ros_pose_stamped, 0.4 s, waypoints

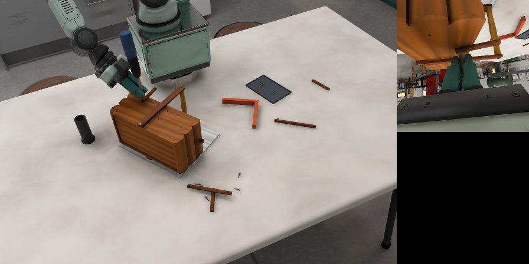R 293 -197 188, 52 51 -68, -71 71 -1, 10. Camera 1240 -337 920, -67 22 -70, 38 92 -8
pose: {position: {x: 0.2935, y: -0.1973, z: 0.1883}, orientation: {x: -0.354, y: 0.846, z: 0.149, w: 0.370}}
gripper: {position: 0.0101}

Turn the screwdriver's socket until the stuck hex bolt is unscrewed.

pose: {position: {x: 0.2962, y: -0.1995, z: 0.1887}, orientation: {x: -0.475, y: 0.783, z: 0.209, w: 0.344}}
gripper: {position: 0.0001}
